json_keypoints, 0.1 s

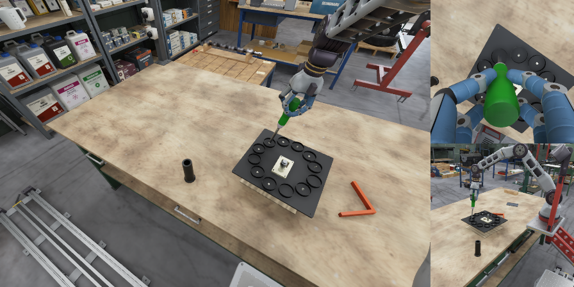R 838 255 277, -1 13 -99, 47 -87 -12, 11, tips 21 -14 144, 18 13 144, -18 4 141, -18 -6 142. Base. Head 30 48. Camera 247 229 684, 58 33 -74, 50 -87 0
{"arm": {"points": [838.8, 239.4, 396.1, 830.2, 268.8, 279.0, 844.9, 241.8, 275.3], "thumb": [20.7, -13.8, 143.7], "index": [18.4, 13.2, 144.5], "middle": [-18.4, 4.2, 141.2], "ring": [-18.4, -5.5, 142.2]}, "base": [0.0, 0.0, 0.000], "head": [0.518, 0.838]}

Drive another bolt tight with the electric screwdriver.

{"arm": {"points": [838.8, 239.4, 396.1, 832.8, 264.0, 278.4, 842.3, 246.6, 275.9], "thumb": [17.9, 11.9, 128.8], "index": [18.4, -26.0, 118.3], "middle": [-18.4, -25.0, 119.6], "ring": [-18.4, 25.1, 119.4]}}
